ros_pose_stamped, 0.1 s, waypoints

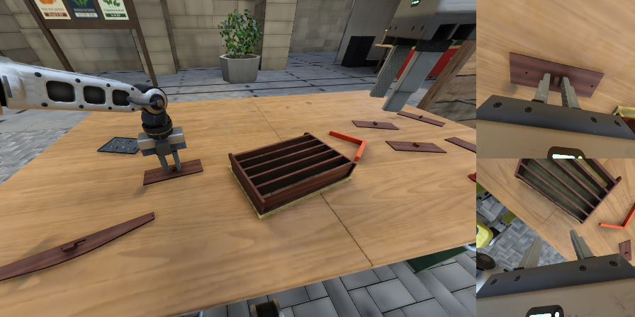R 331 -298 1031, 0 0 -100, 87 -50 0, 56. L 521 113 780, 0 0 -100, 16 -99 0, 23. Base. Head -11 39. Camera 124 -17 1113, 76 -15 -63, -19 -98 0
right_pose: {position: {x: 0.3310, y: -0.2977, z: 1.0310}, orientation: {x: 0.866, y: 0.499, z: 0.001, w: 0.001}}
right_gripper: {position: 0.0561}
left_pose: {position: {x: 0.5211, y: 0.1126, z: 0.7800}, orientation: {x: -0.997, y: -0.080, z: 0.002, w: 0.001}}
left_gripper: {position: 0.0227}
base: {forward: 0.0000, left: 0.0000, turn_left: 0.000}
head: {pan: -0.195, tilt: 0.688}

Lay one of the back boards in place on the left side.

right_pose: {position: {x: 0.3312, y: -0.2974, z: 1.0316}, orientation: {x: 0.864, y: 0.504, z: -0.001, w: 0.000}}
left_pose: {position: {x: 0.5208, y: 0.1124, z: 0.7787}, orientation: {x: -0.997, y: -0.077, z: 0.003, w: 0.002}}
base: {forward: -0.0003, left: 0.0000, turn_left: 0.000}
head: {pan: -0.194, tilt: 0.688}
